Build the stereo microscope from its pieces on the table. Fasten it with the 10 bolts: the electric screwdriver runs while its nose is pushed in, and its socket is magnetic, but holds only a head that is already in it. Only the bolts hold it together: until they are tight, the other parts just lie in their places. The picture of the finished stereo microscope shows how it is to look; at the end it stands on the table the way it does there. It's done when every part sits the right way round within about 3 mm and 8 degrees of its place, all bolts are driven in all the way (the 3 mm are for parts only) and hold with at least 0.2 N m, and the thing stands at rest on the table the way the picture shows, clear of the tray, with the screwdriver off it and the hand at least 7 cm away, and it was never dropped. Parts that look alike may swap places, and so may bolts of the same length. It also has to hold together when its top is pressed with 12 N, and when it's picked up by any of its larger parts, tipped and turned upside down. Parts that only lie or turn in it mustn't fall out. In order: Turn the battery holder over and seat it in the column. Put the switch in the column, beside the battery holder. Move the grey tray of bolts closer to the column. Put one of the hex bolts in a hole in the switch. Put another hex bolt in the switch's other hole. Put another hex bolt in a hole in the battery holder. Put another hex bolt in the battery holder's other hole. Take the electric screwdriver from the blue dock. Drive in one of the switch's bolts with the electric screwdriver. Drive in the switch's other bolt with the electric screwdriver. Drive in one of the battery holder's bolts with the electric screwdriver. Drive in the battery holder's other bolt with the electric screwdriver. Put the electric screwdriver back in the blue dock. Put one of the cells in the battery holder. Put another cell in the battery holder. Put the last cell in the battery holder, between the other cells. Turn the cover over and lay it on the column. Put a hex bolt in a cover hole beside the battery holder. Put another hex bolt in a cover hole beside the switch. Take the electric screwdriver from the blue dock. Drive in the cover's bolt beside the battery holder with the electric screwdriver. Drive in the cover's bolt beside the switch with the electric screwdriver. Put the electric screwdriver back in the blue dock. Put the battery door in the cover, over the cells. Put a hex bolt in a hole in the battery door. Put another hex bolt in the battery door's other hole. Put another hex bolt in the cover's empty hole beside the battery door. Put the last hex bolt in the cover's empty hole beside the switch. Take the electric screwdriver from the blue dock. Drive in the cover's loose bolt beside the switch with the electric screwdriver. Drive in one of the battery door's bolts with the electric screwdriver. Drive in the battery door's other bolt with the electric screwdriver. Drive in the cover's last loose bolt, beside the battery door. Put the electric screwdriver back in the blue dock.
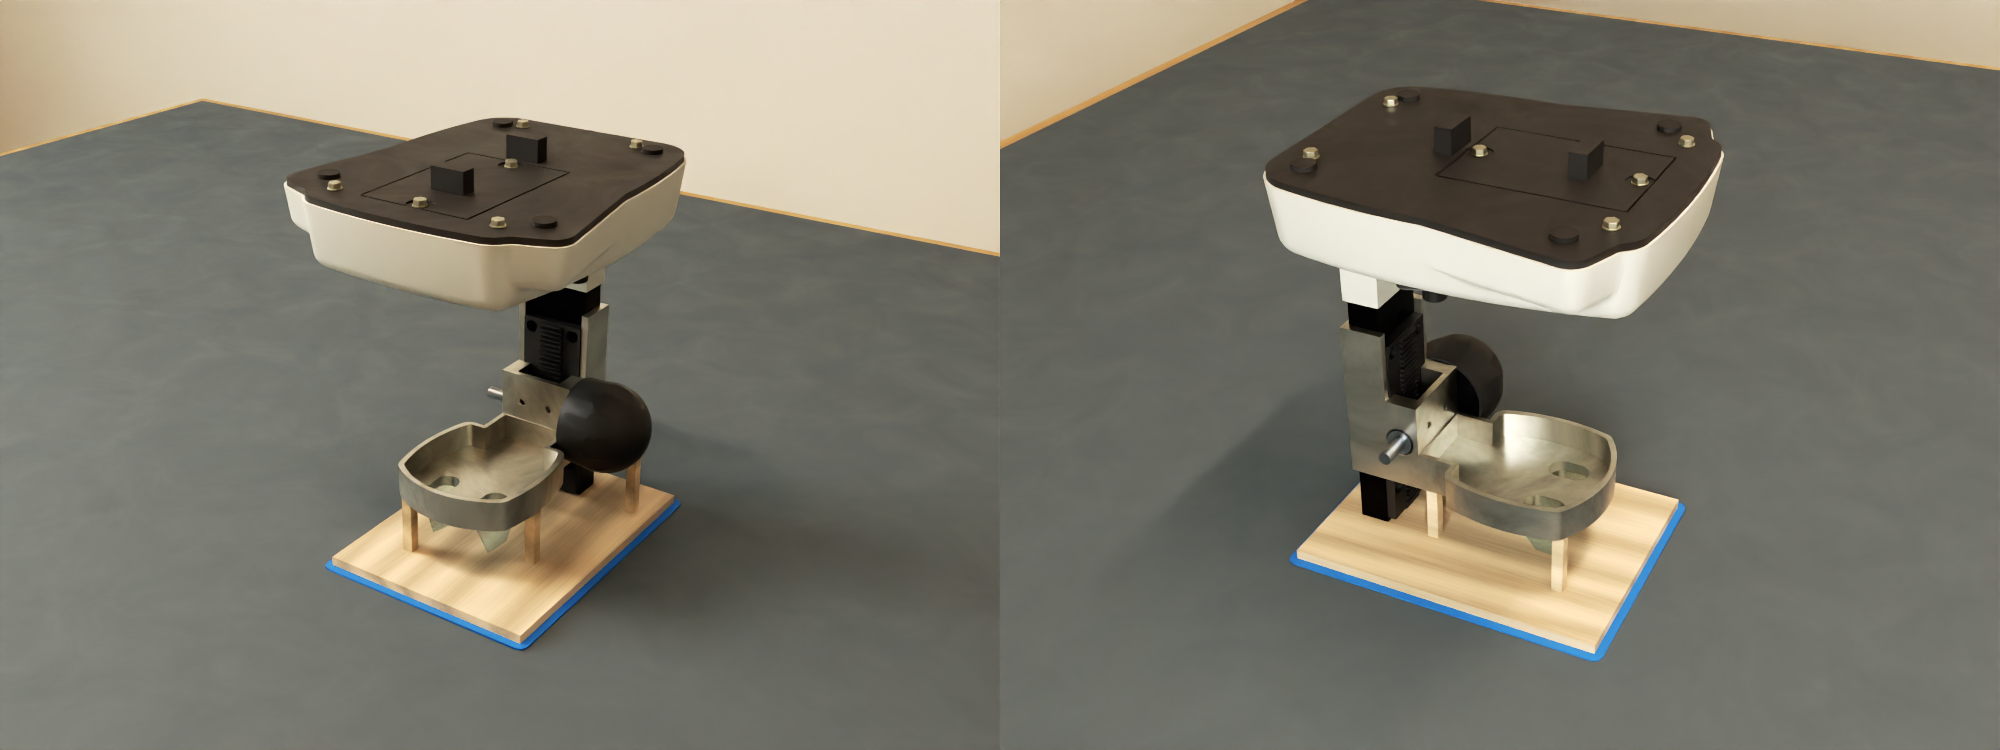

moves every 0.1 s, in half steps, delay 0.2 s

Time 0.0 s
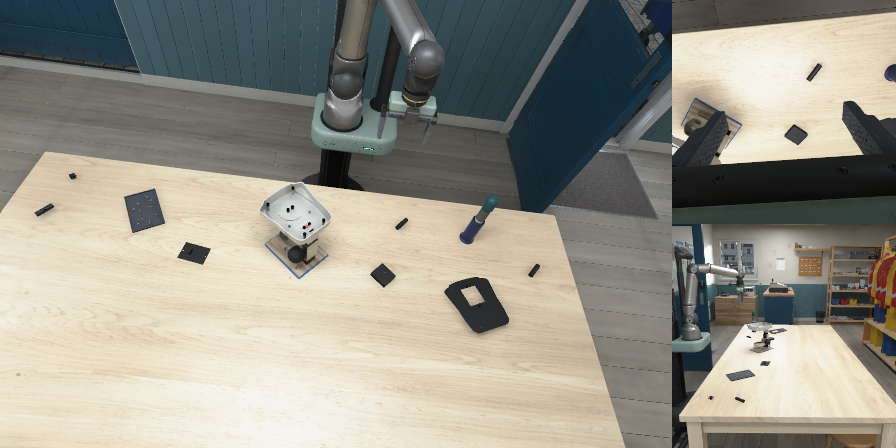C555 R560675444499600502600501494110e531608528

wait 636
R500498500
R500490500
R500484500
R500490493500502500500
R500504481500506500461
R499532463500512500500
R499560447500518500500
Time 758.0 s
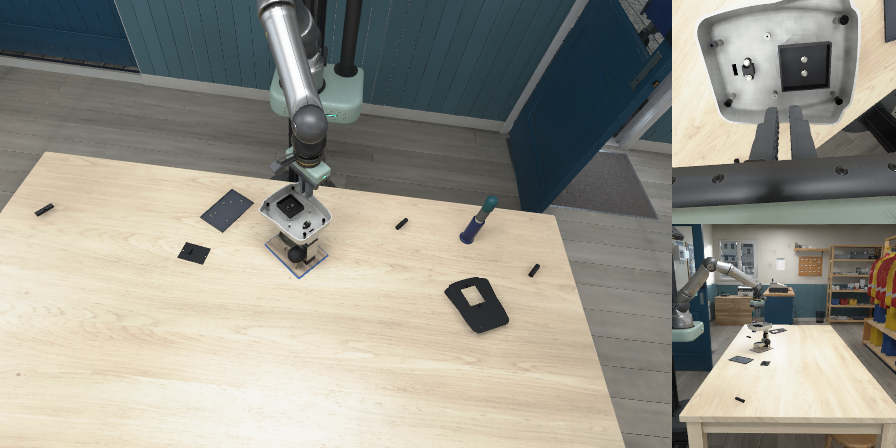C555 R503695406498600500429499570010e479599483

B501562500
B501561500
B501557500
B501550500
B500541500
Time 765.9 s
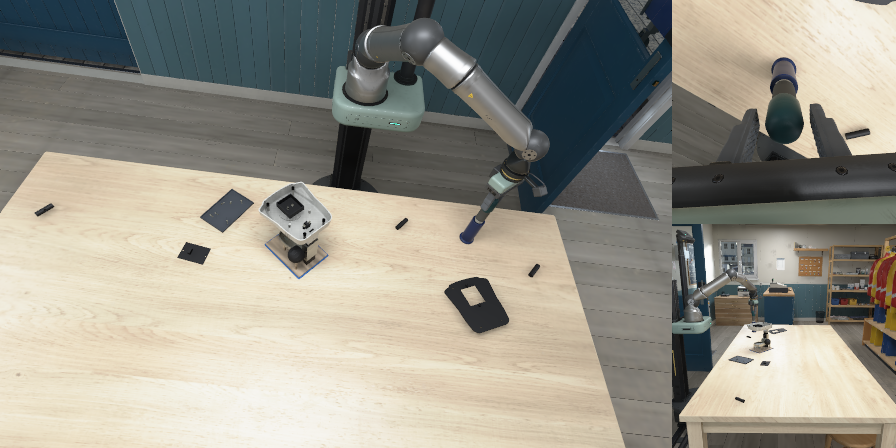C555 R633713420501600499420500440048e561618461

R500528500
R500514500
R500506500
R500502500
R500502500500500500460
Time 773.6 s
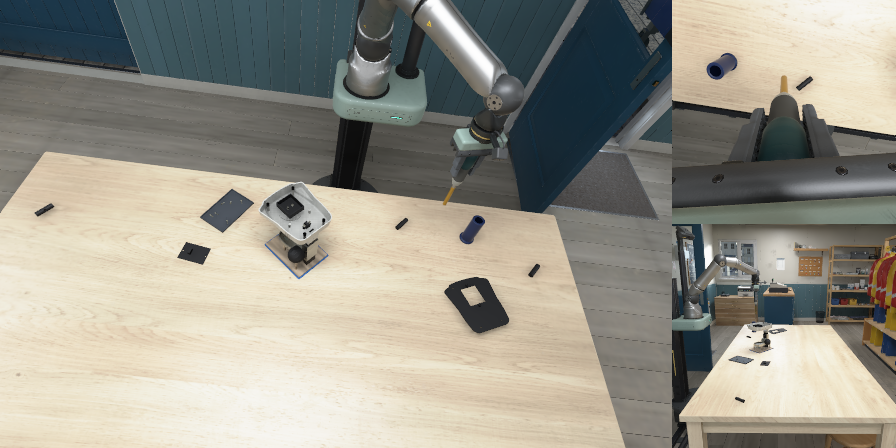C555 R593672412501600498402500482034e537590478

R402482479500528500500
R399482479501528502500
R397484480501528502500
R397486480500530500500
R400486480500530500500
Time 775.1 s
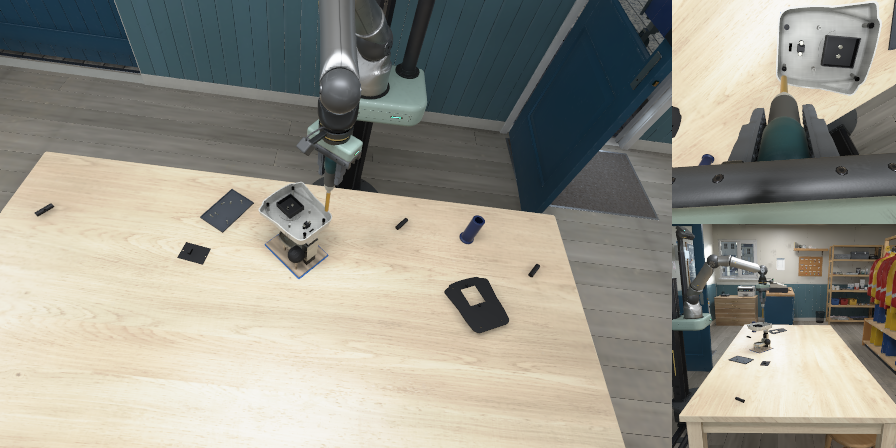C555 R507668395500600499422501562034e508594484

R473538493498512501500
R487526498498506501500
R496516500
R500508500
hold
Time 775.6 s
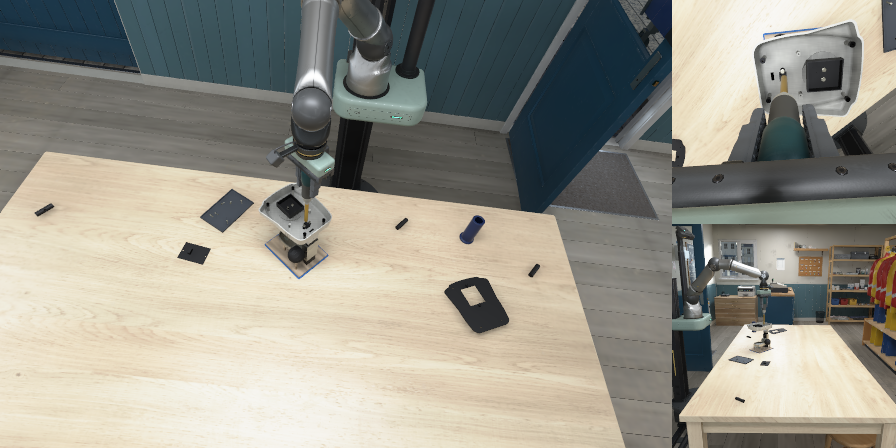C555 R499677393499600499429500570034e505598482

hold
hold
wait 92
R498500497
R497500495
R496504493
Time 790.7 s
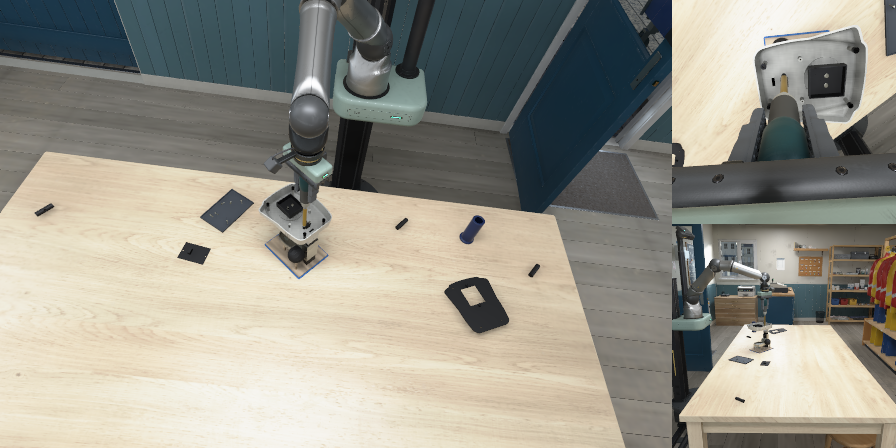C555 R498679392499600499428500570034e505600480

R500512500
R500512500e498512501
hold
hold
hold
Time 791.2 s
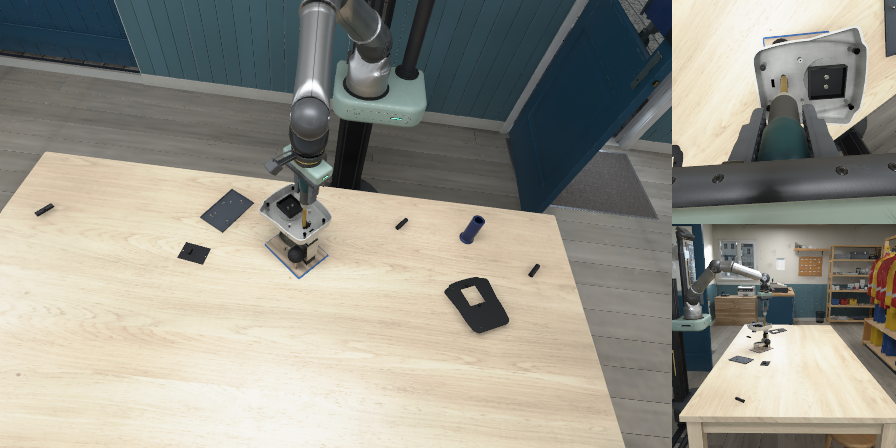C555 R498680392498600499428499570034e504603480

hold
hold
hold
hold
hold
hold
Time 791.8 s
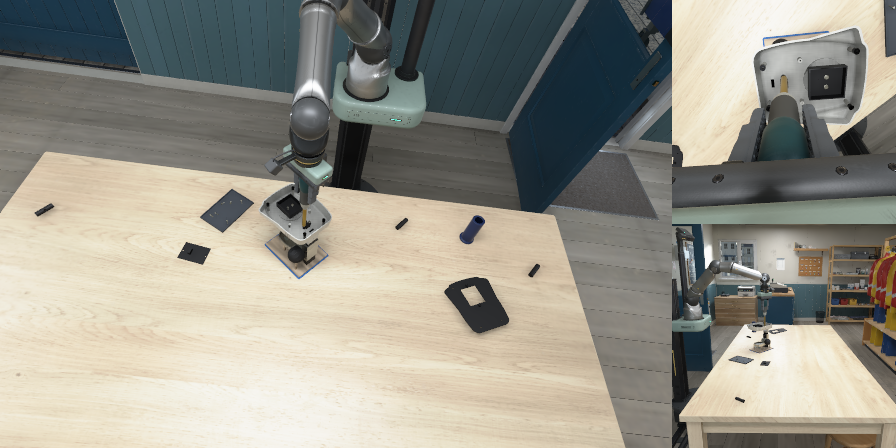C555 R498680392498600499428499570034e505602480

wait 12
R502510499
R503512498
hold
R503512498
hold
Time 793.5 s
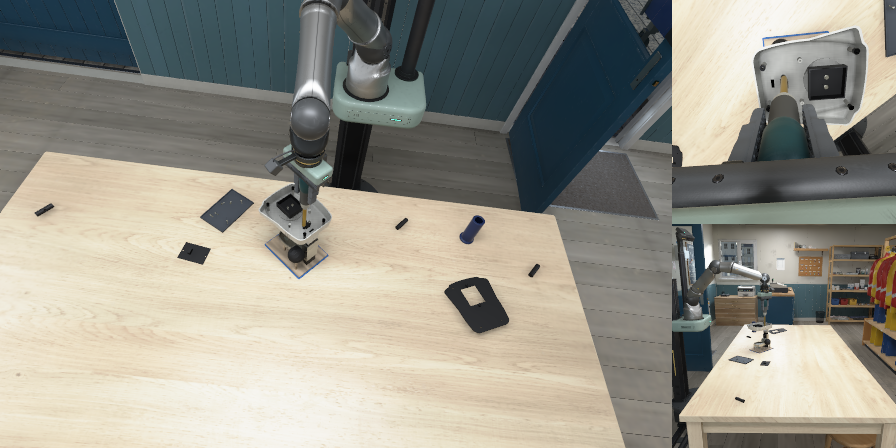C555 R498680392498600499428499570034e505603480

hold
R502514499
hold
R503512498
hold
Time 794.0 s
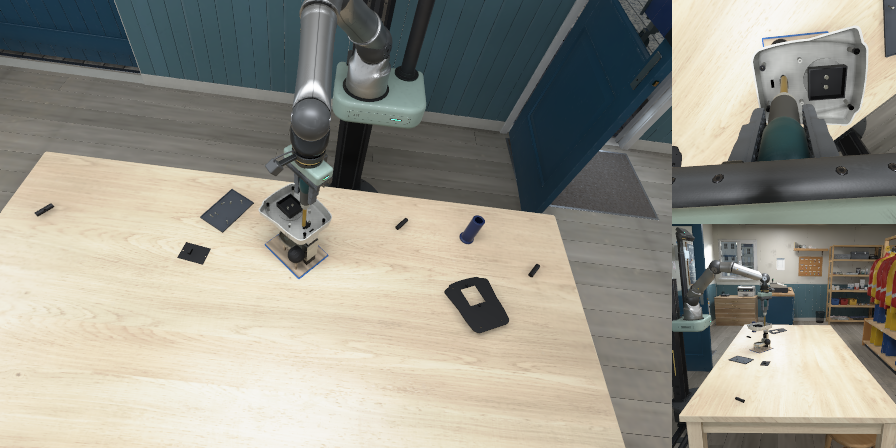C555 R498680392498600499428499570034e505603480

hold
hold
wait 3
R502514499
hold
R503512498
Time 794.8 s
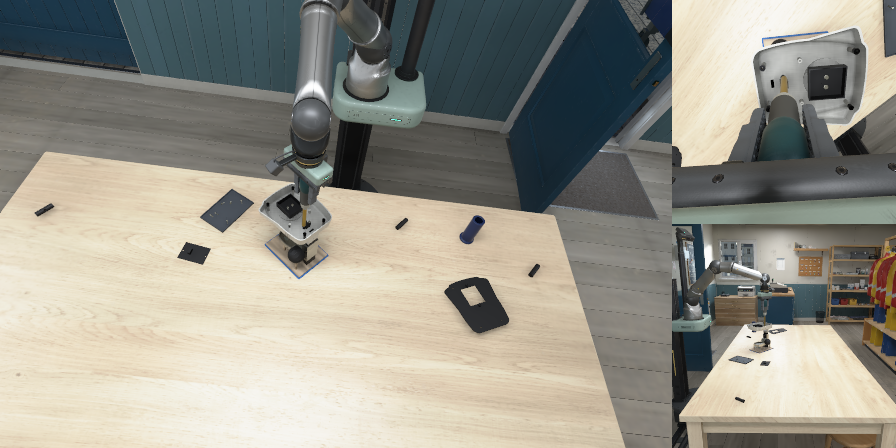C555 R498680392497600499428499570034e505603480

hold
hold
hold
hold
R503514498
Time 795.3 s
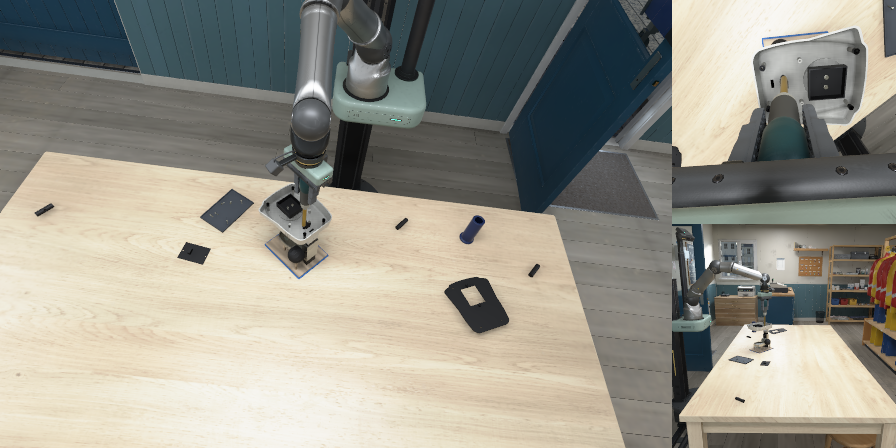C555 R498680392497600499428499570034e505603480

hold
R503512498
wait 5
R503514498
hold
hold
R503512498
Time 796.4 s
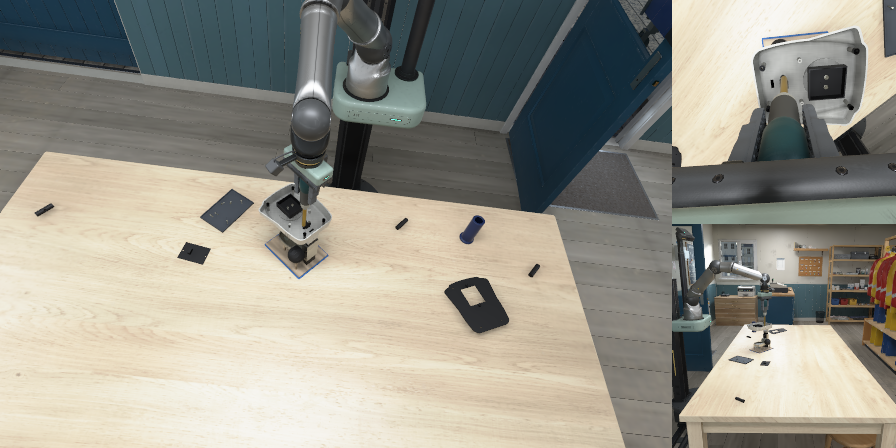C555 R498680392497600499428498570034e505603480

hold
hold
hold
R503514498
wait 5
Re523490496
hold
hold
hold
R506514499
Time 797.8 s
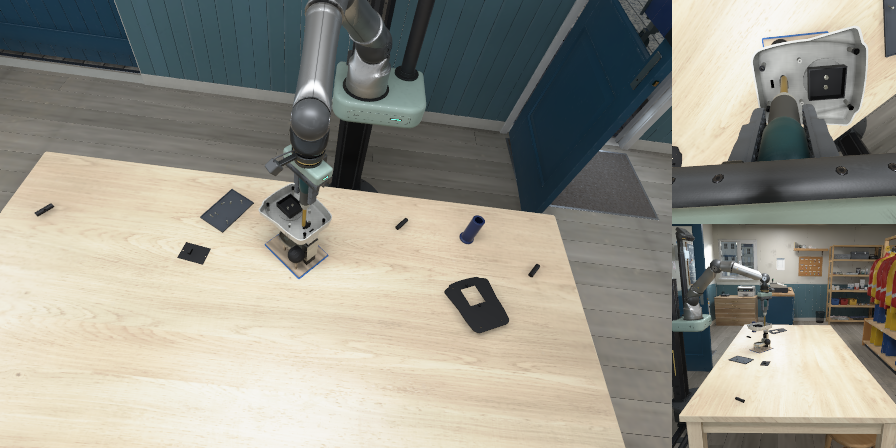C555 R498680392497600499429498570034e508601479

hold
hold
hold
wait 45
Re505500497
hold
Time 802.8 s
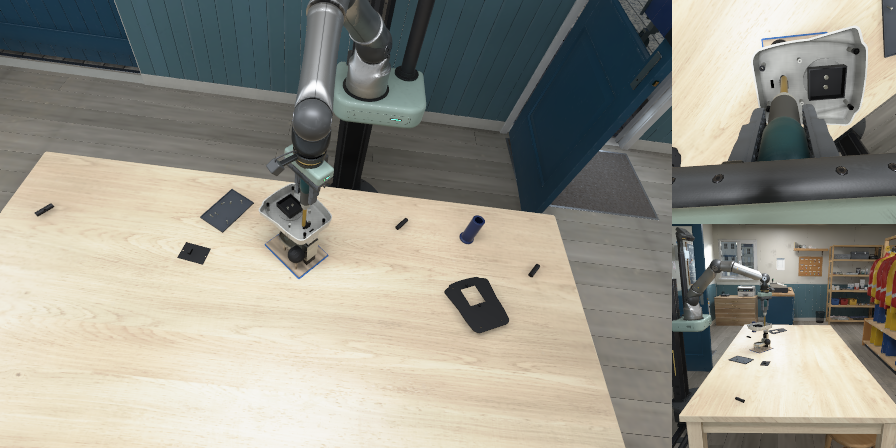C555 R498680392497600499429498570034e509601479

hold
hold
hold
R506514499
R508514498
hold
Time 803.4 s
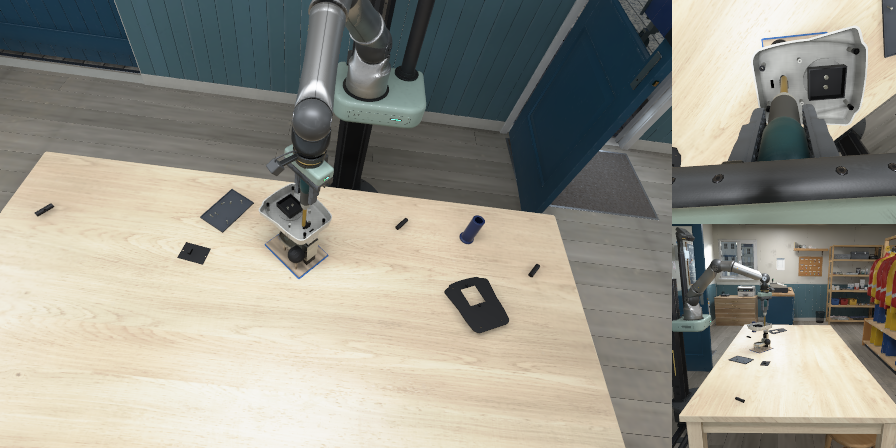C555 R498680392497600499429498570034e510600479

R508516498
hold
R508514498
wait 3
R506512499
hold
hold
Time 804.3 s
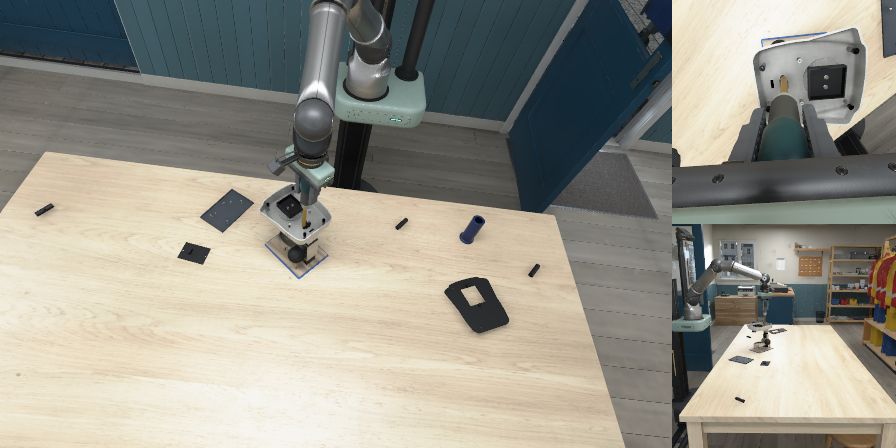C555 R498680392496600499429498570034e510600479

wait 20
R508514498
hold
R508512498
hold
hold
hold
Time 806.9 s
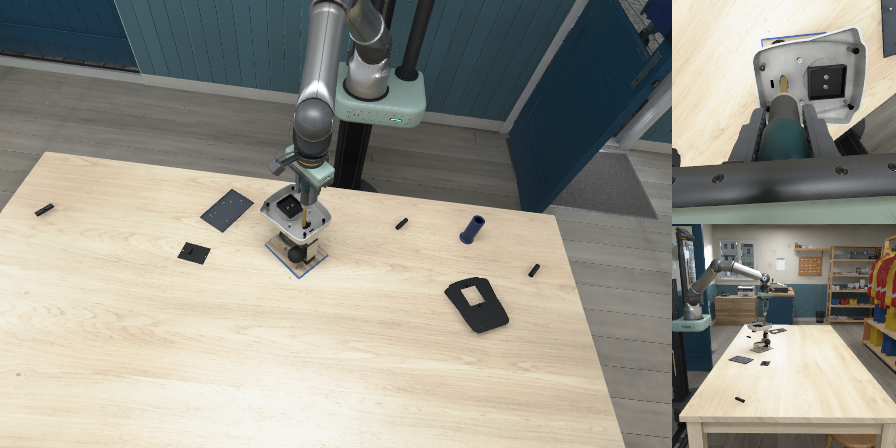C555 R498680392496600499429498570034e510600479

hold
hold
hold
hold
hold
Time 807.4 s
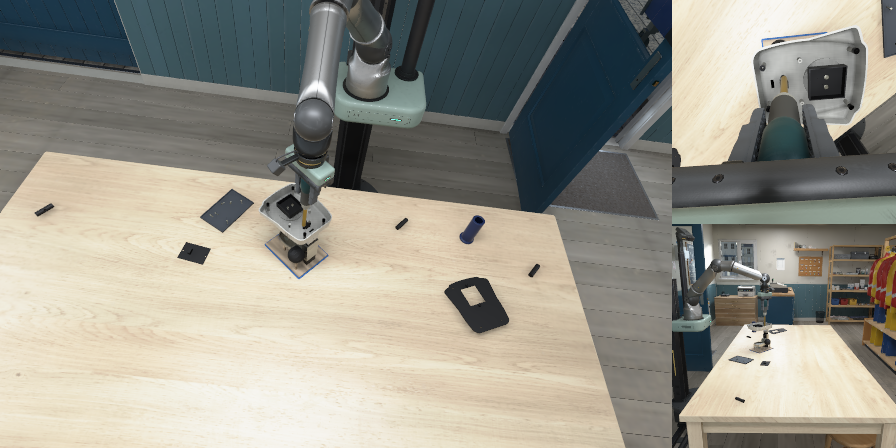C555 R499680392496600499429498570034e510600479

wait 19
R506512499
R506510499
R506506499
R506500499
R507492500
R505486504
R501488509
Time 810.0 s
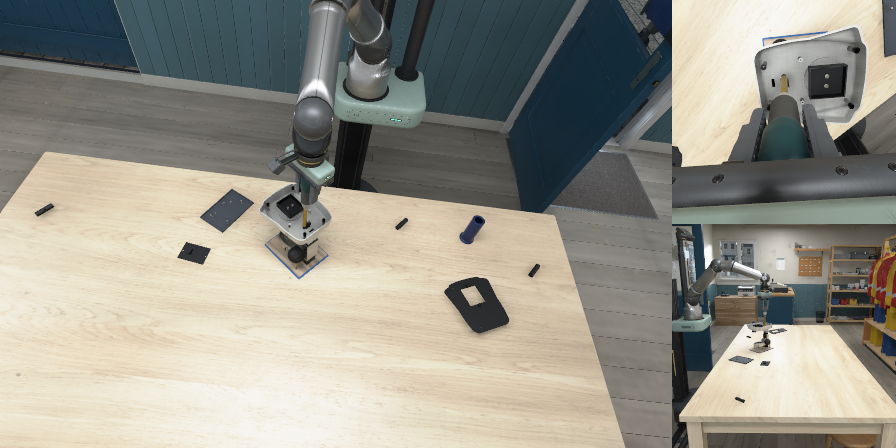C555 R499679392497600499428499570034e510600479

R502492511501500497500
hold
hold
R500498500
hold
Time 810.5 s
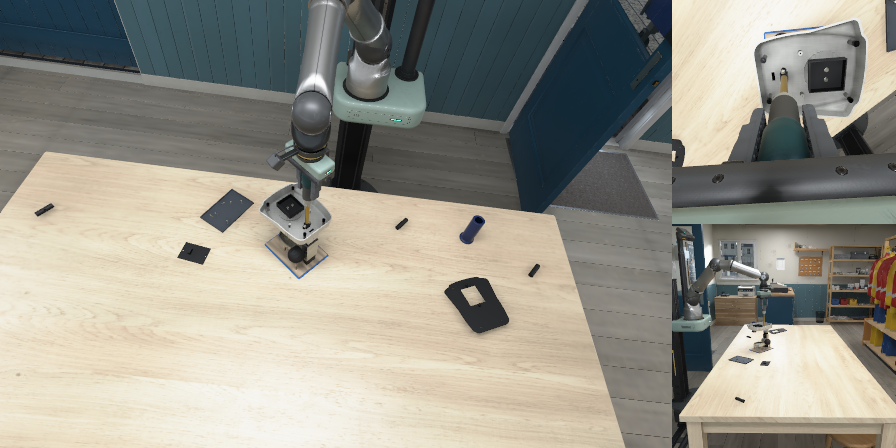C555 R499678393500600499428500570034e510599481

hold
hold
hold
hold
hold
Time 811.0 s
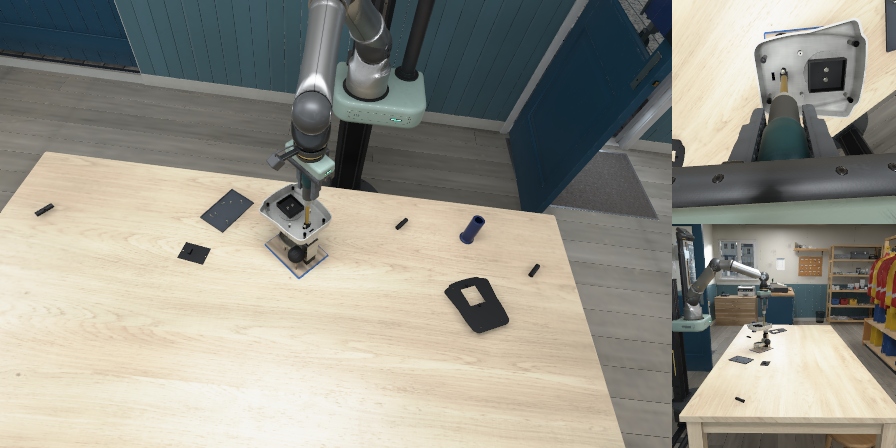C555 R499678393499600499428500570034e510599481

hold
hold
hold
hold
hold
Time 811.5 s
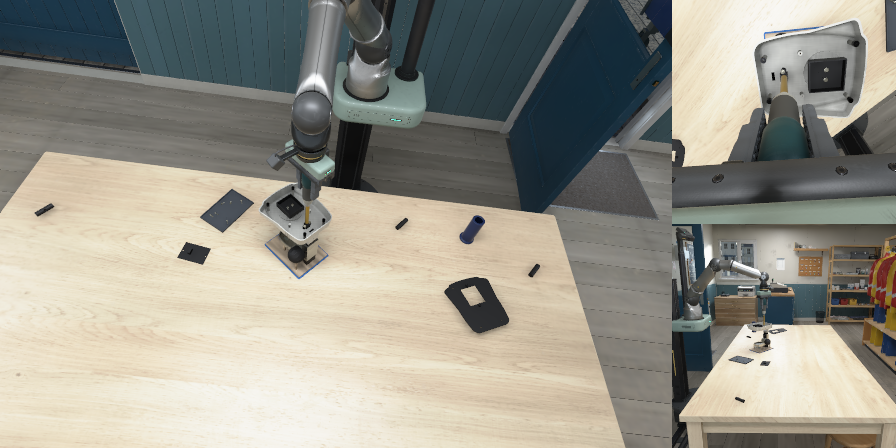C555 R499678393499600499428500570034e510599481

hold
hold
hold
hold
hold
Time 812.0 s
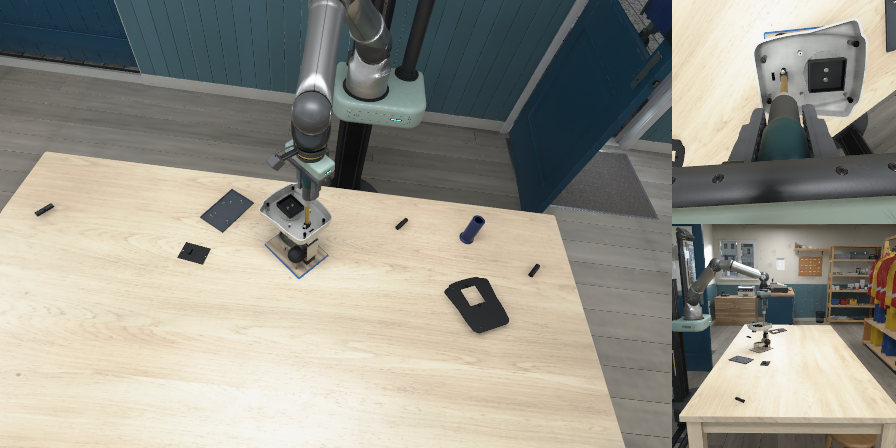C555 R499678393499600499428500570034e510599481

hold
hold
hold
hold
hold
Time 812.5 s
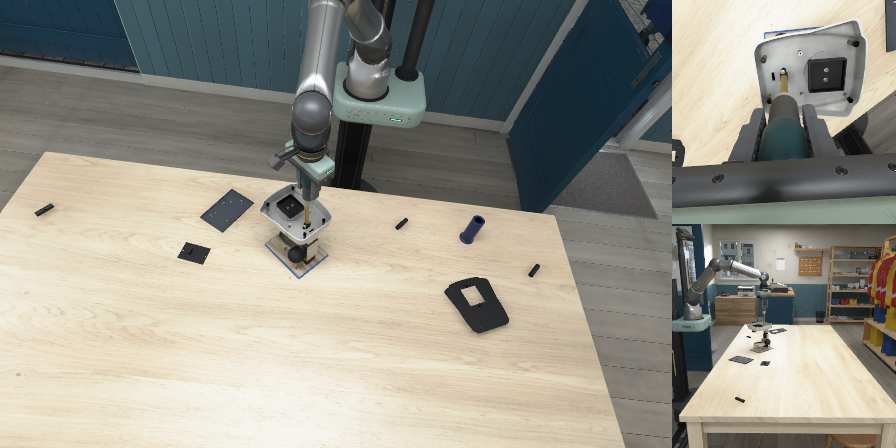C555 R499678393499600499428500570034e510599481

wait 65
R498498497
R496498493
R495502491
R496502493
R498502497
hold
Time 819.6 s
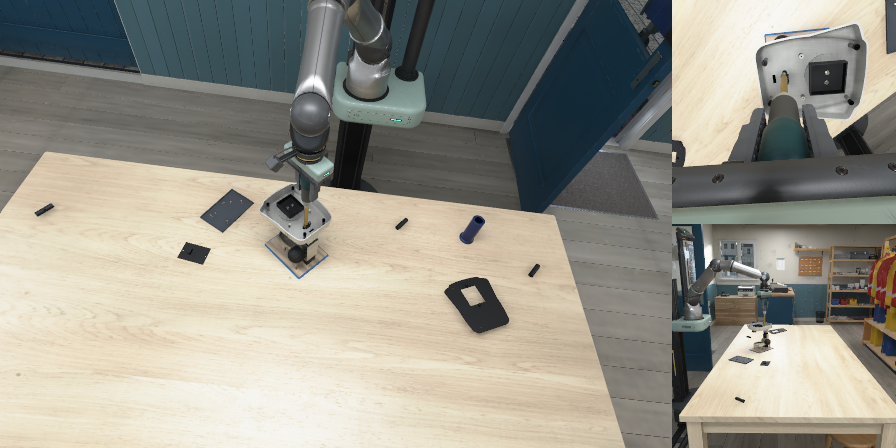C555 R499678392500600499428500570034e510600480

hold
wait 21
R500500500
R500504500
R500504500e507504500
R500502500
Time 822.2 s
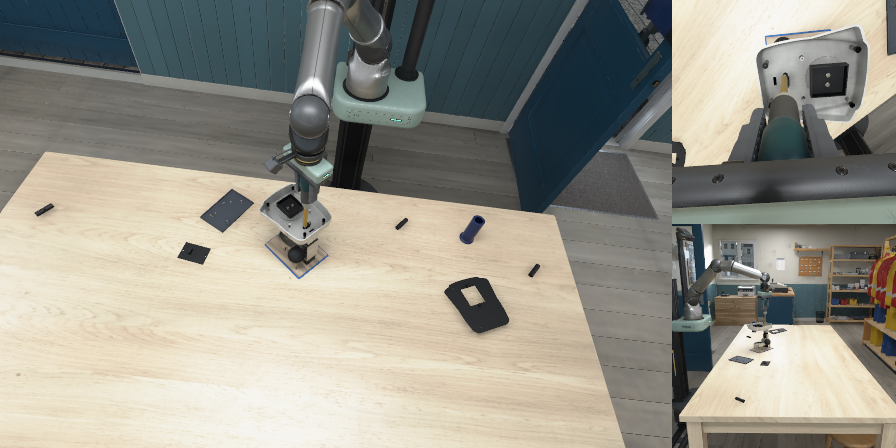C555 R498679392499600499428500570034e509600480

hold
hold
hold
hold
hold
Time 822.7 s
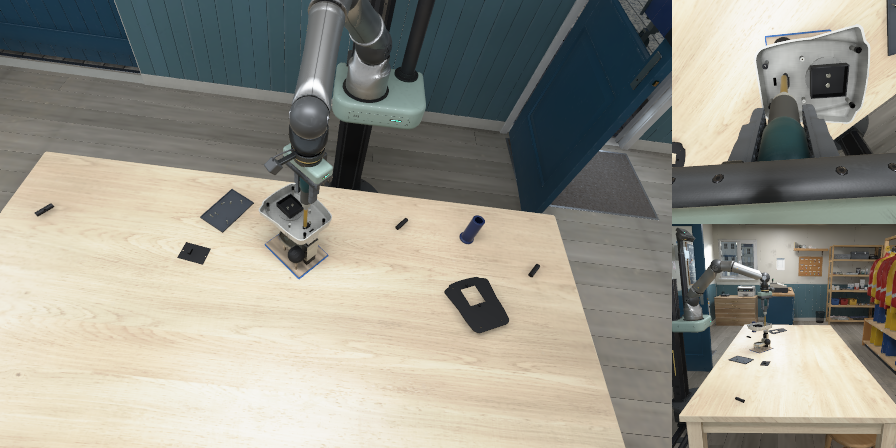C555 R498679392499600499428500570034e510601479

hold
hold
hold
hold
R498502501
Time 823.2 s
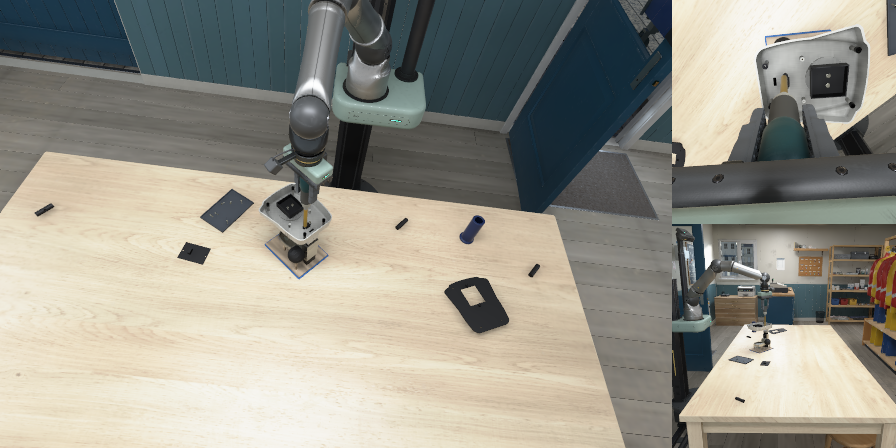C555 R498679392499600499428500570034e510601479

hold
R497502502
hold
hold
hold
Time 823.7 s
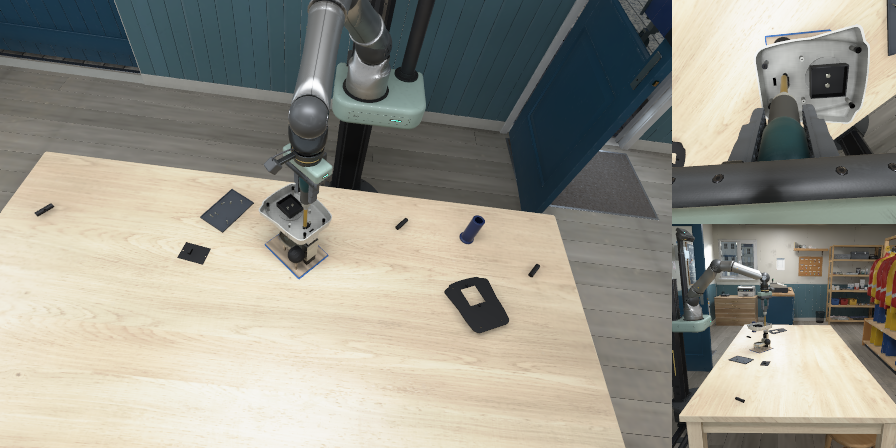C555 R498679392500600499428501570034e510601480

hold
hold
hold
hold
hold
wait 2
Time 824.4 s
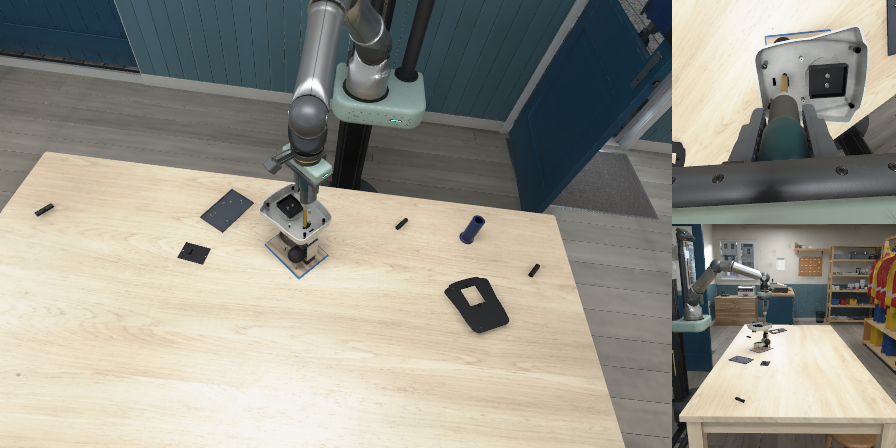C555 R498679392500600499428501570034e510601480

hold
hold
hold
hold
hold
hold
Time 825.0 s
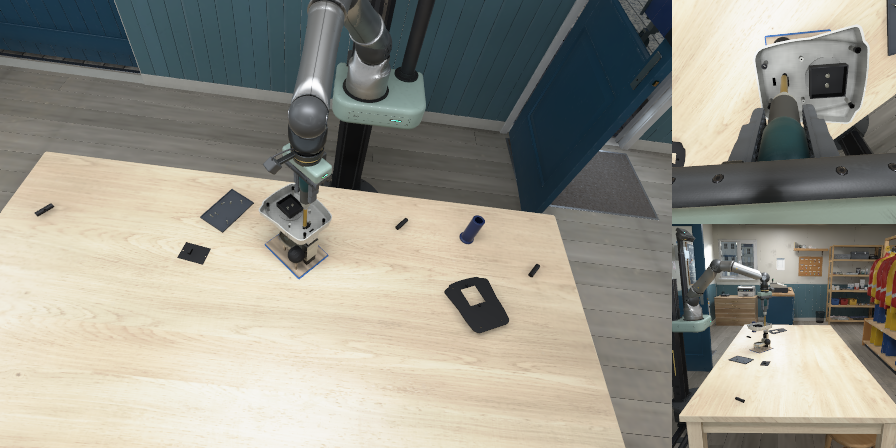C555 R498679392500600499428501570034e510601480

hold
hold
hold
hold
hold
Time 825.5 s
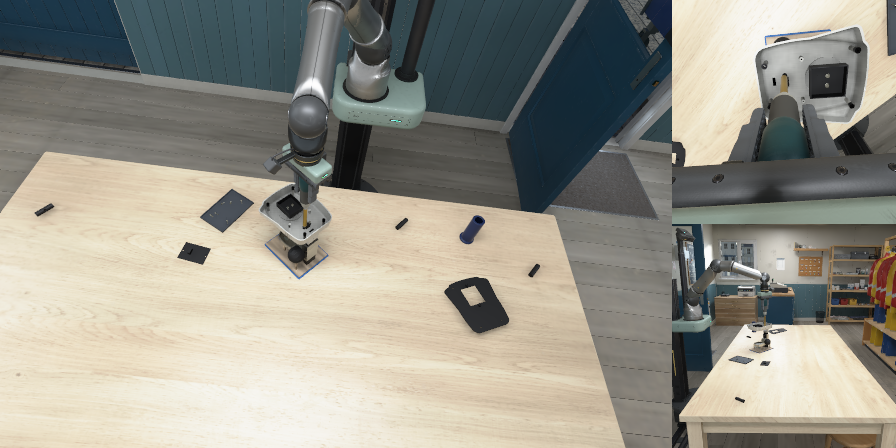C555 R498679392500600499428501570034e510601480

hold
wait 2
R498504501
R498508501
R498512501e500510500
R498512501
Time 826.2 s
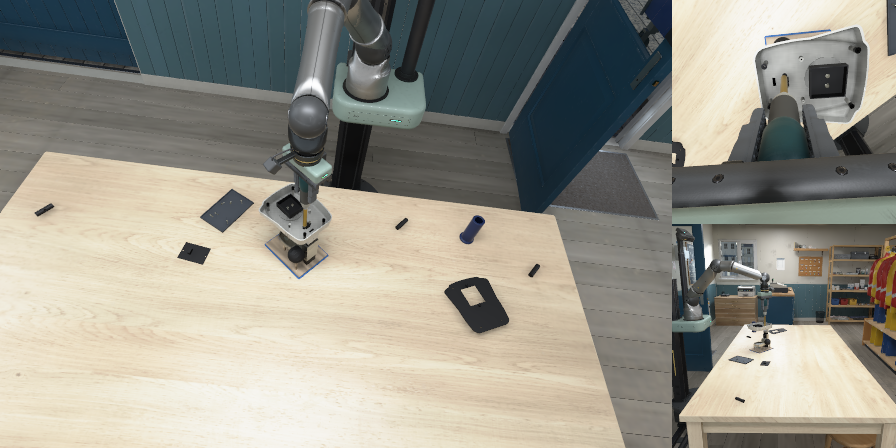C555 R498679392500600499428501570034e510601480

R498510501
hold
hold
hold
hold
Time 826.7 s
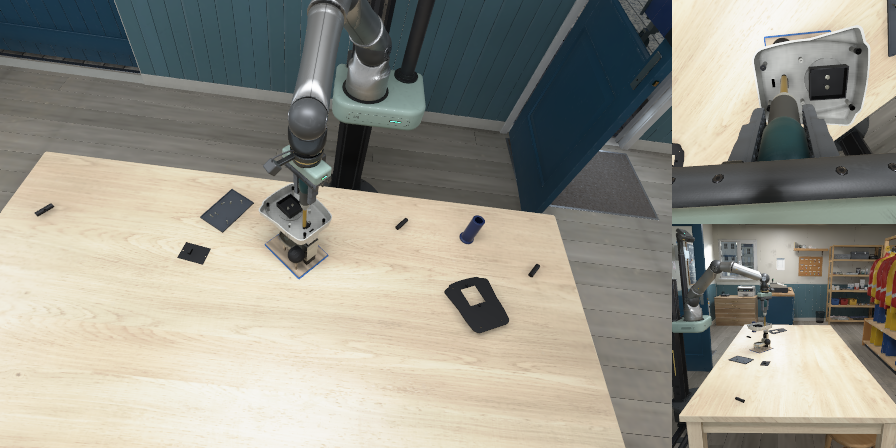C555 R498680392499600499428501570034e510602480

hold
hold
hold
hold
hold
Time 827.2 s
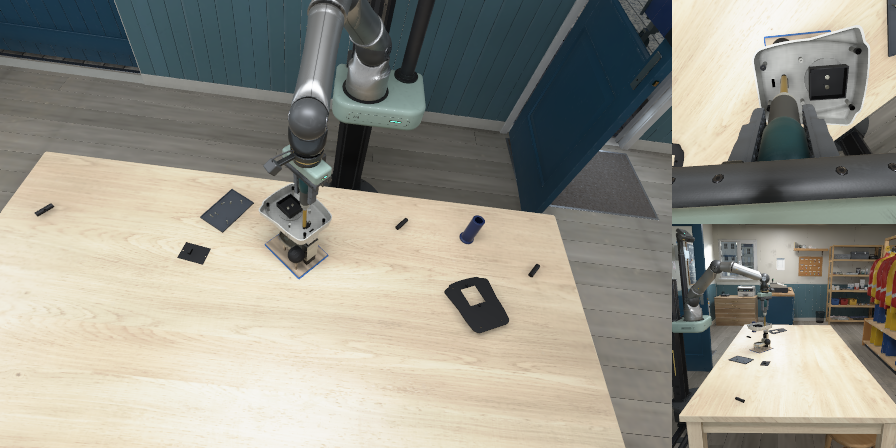C555 R498680392499600499428501570034e510602480

hold
hold
hold
hold
hold
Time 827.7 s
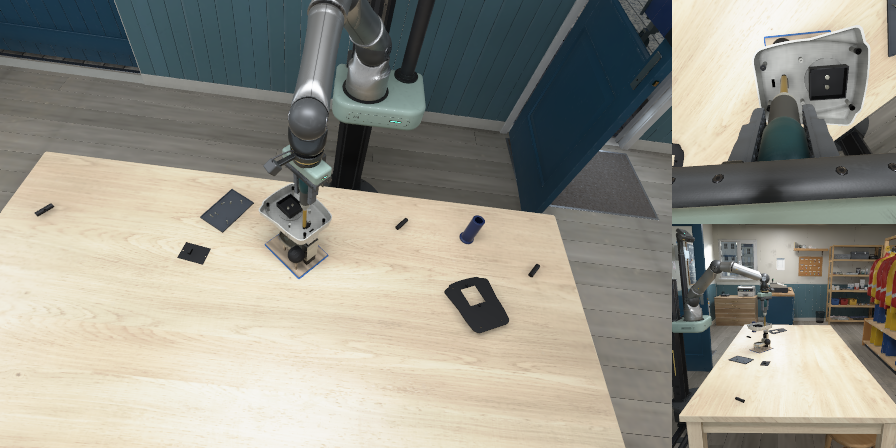C555 R498680392499600499428500570034e510602480

hold
hold
hold
hold
hold
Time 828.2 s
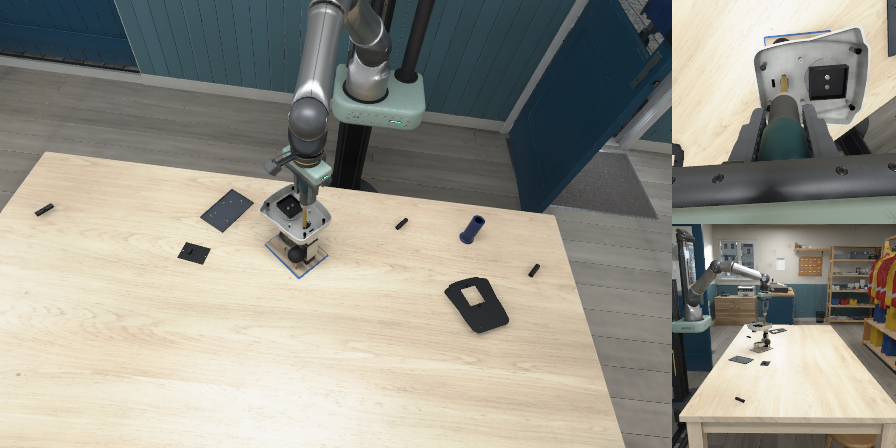C555 R498680392499600499428500570034e510602480

hold
hold
R500508500
R500512500
R500512500
